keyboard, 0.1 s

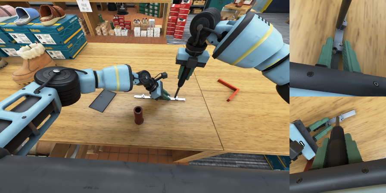R 184 315 358, -1 100 -2, 98 0 -22, 27. L 139 473 356, 74 67 -5, -7 0 -100, 19. Base. Camera 1255, 0 80 60, 100 0 0

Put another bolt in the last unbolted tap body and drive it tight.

R> r15 w1 x27 L> x19
